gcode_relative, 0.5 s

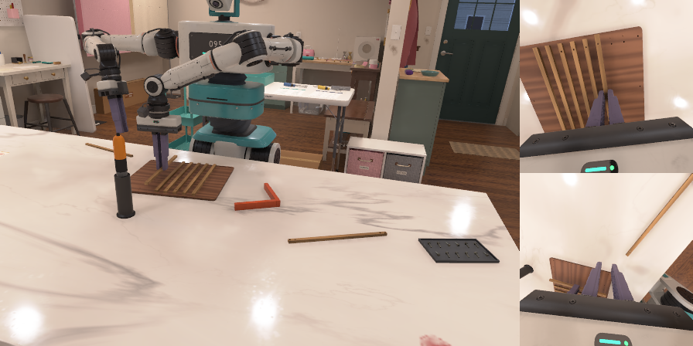R 328 -279 120, 11 22 -97, -97 -18 -16, 24. L 412 -76 43, -1 0 -100, 15 -99 0, 9. Base. Camera 1454 561 495, -89 -26 -37, -30 95 4

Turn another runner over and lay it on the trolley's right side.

T1 G91 G1 X-59.6 Y-79.5 Z-41.8 A-11.5 B5.4 C-22.1 S23.6
T2 G91 G1 X-0.5 Y0.1 Z-10.7 A0.0 B0.0 C0.0 S0.0
